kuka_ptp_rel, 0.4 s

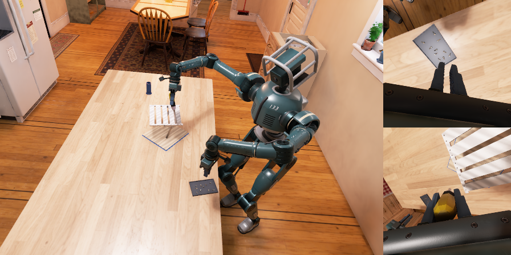R joints 117 71 -111 90 -66 75 -130, 501 -371 289, 25 35 -90, -50 -75 -43, 28. L joints 104 24 -115 84 -77 73 -7, 524 115 171, 4 1 -100, 88 47 4, 12. Torso joints 382. Base. Camera 1072 779 1180, -41 -65 -64, -88 47 9

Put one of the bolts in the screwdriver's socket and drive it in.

R: GRIP(14.5)
L: PTP_REL {A1 -10.17, A2 -10.91, A3 -1.80, A4 -16.53, A5 4.74, A6 -0.62, A7 27.36}
